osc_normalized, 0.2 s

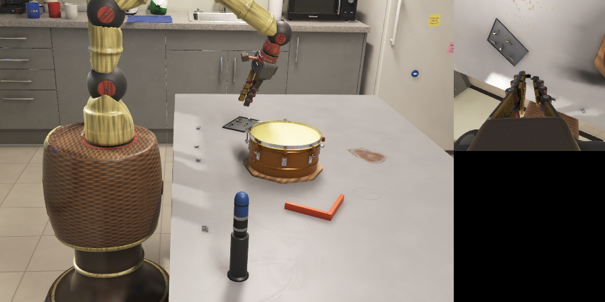R 504 143 152, -31 29 -90, 17 -92 -36, 15. Base. Camera 264 -1623 694, 9 92 -39, 100 -8 3

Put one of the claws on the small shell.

[0.124, -0.193, 0.043, -0.041, 0.120, -0.255, 1.00, 0.000, 0.000, 0.000]
